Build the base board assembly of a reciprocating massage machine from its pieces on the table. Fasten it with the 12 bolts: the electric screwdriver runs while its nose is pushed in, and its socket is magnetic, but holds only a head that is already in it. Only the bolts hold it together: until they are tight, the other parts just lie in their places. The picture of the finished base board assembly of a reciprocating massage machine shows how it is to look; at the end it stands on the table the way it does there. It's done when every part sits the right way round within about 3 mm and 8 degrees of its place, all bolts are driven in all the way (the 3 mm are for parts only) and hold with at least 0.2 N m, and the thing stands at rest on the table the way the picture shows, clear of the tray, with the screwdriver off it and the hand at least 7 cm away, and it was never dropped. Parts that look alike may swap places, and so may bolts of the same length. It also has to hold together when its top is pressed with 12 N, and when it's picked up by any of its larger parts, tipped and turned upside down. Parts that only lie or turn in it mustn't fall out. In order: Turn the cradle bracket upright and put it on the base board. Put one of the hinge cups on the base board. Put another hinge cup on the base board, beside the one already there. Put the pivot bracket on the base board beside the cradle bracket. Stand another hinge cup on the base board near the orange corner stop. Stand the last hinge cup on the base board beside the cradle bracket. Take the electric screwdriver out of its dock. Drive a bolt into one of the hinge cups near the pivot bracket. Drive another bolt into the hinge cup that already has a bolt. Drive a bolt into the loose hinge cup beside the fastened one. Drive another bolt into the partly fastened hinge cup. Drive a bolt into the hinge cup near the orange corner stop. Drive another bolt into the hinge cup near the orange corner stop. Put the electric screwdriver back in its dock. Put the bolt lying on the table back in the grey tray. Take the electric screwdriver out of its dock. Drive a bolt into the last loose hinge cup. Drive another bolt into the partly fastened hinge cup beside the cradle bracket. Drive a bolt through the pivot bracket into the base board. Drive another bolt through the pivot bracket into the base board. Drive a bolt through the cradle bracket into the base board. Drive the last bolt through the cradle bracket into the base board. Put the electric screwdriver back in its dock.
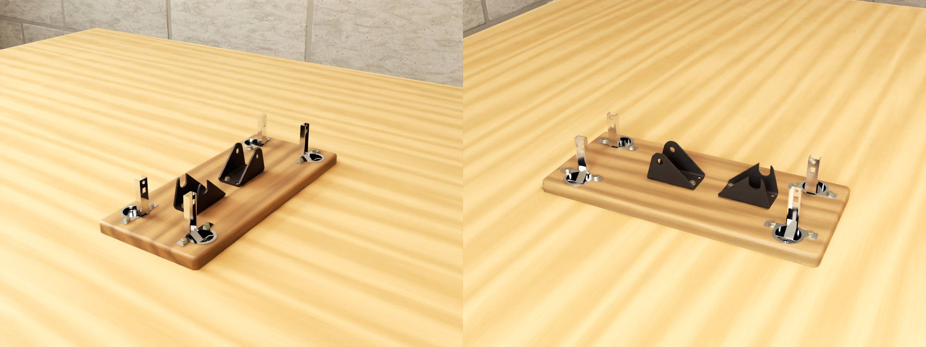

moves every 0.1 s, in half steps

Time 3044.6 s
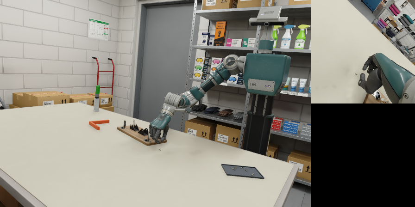C511 R514600521499600500441500419002t517534606i518560608m506544574r490540566l479539559e557560618

R504508500
R504516500500504500500
R504528500500506500500
R504536500498508501500
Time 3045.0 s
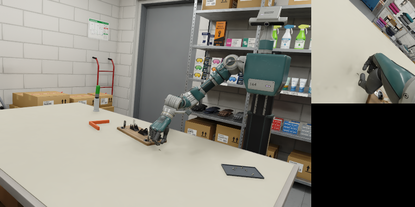C511 R514603521500600500439500420002t517534606i518560608m506544574r490540566l479539559e559562618

R504534500500506500500
R503526501
R503516501
R503510501
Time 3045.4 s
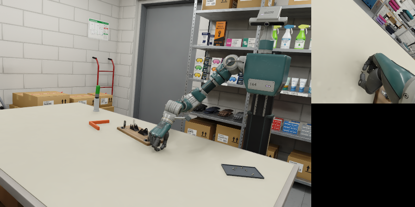C511 R515610521500600500437500422002t517534606i518560608m506544574r490540566l479539559e561564618

R504504500
R504502500
R504502500500502500500
hold
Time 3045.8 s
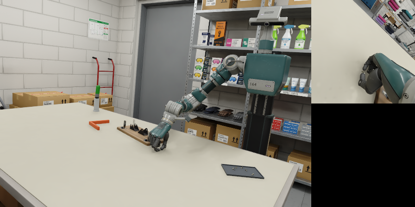C511 R515610521499600500436499423002t517534606i518560608m506544574r490540566l479539559e561564617

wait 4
Ri499500500
hold
R503502501
hold
Rt500502500i500498501
Rt500501499i500499500
Rt501503499i501497499m500500498r500500498l500500498
Rt501504498i501496498m500500497r500500497l501500497
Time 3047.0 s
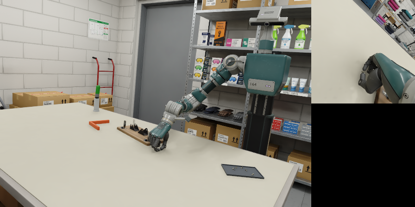C511 R515611521499600500436499423001t517536606i518559607m506544574r490540565l478539559e561564617

Rm500500497
Rm500500497r500500497l501501497
Rm500500497r500500497
Rt500501500i500499500m500500497l500500498
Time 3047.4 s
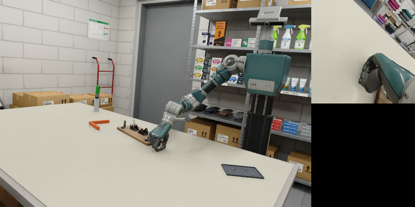C511 R515611521500600500436500423000t518539604i519555606m506544569r490540561l479540555e561564617

R502500499t500501500m500500497r500500497l500500498
Ri500499500m500500497l500500498
R503500501t500502500i500499500m500500497r500501497l500501498
R503502501
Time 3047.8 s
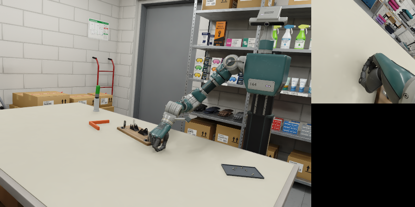C511 R515611521500600500436500423000t518540604i519555606m506544566r490540559l479540553e561564617

Ri500498500m500501498l500501499
Rr499501499l500501499
hold
R503502501r499501499
